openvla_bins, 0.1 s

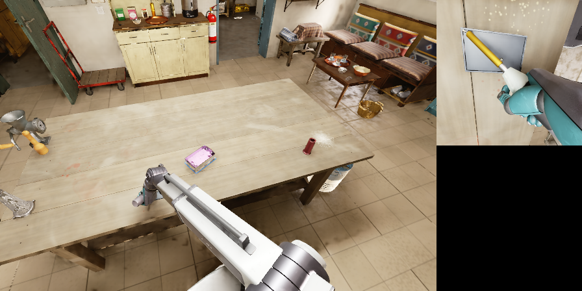R -384 236 951, -88 15 45, 35 83 42, 0, tips 37 65 101, 19 31 75, 6 29 74, -8 25 72, -21 27 72. Base. Camera 904, 0 -68 -73

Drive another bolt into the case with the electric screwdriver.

129 130 128 125 131 119 0 128 128 128 128 127 127 128 128 128 127 127 128 128 128 128 128 128 128
